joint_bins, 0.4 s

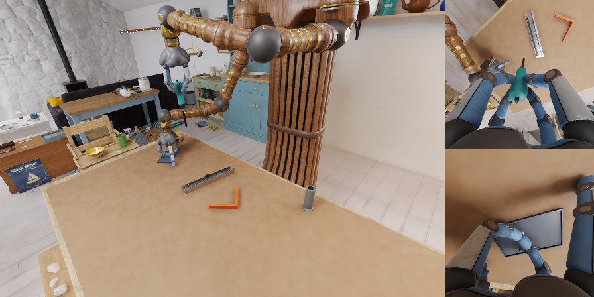R joints 81 23 -69 91 19 -96 13, 568 -522 4, 4 -4 -100, 92 -40 6, 0, tips 0 -8 163, 138 0 164, 0 8 163, -138 0 164. L joints 1 90 -75 85 91 -100 6, 606 -214 502, -4 -9 -100, -19 98 -8, 29, tips 0 22 177, 23 -4 179, -3 -26 180, -24 1 176. Torso joints 454. Base. Camera 1161 658 737, -59 -65 -49, -71 70 -7

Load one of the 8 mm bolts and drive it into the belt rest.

132 137 114 127 141 131 84 0 128 128 128 128 128 128 128 128 128 128 128 128 128 128 128 128 128 128 128 18 128 128 128 128 128 128 128 128 128 128 128 128 128 128 128 128
